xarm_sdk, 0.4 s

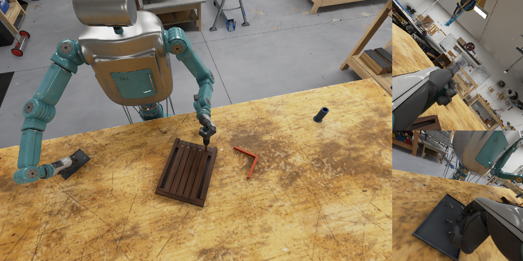R 478 -377 9, -12 -9 -99, -63 78 0, 2, tips 17 35 107, 18 60 108, 6 43 74. L 547 274 245, 74 -67 9, -66 -75 -6, 0, tips 65 -95 80, 22 -32 67, 5 -28 64. Base. Camera 965 223 961, -54 6 -84, 14 99 -3
right.set_servo_cartesian([477.8, -376.8, 8.7, -180.0, -8.7, -141.2])
right.set_gripper_position(19)
right.move_thumb(17.2, 34.6, 106.6)
right.move_index(18.4, 60.1, 108.1)
right.move_middle(6.3, 43.3, 73.7)
left.set_servo_cartesian([546.9, 274.2, 245.4, -34.2, -83.7, 172.3])
left.set_gripper_position(0)
left.move_thumb(64.6, -95.5, 79.9)
left.move_index(21.7, -32.5, 67.4)
left.move_middle(5.1, -28.5, 63.9)
base.move(0.0, 0.0, 0.0)

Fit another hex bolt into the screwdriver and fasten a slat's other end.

right.set_servo_cartesian([477.9, -376.7, 8.6, -180.0, -8.7, -141.2])
right.move_thumb(17.2, 34.7, 106.6)
right.move_index(18.4, 60.0, 108.1)
right.move_middle(6.2, 43.4, 73.6)
left.set_servo_cartesian([547.8, 274.4, 237.1, -34.7, -84.2, 172.9])
left.move_thumb(64.5, -96.1, 80.1)
left.move_index(22.3, -35.8, 62.3)
left.move_middle(5.3, -34.3, 57.5)
